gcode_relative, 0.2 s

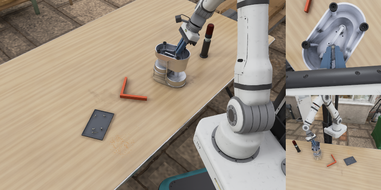R 82 -507 944, 41 -3 -91, -4 -100 1, 6. Base. Camera 508 372 1679, -19 -65 -74, -96 27 1

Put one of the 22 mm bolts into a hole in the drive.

G91 G1 X0.8 Y0.6 Z-2.8 A0.0 B0.0 C0.0 S7.0
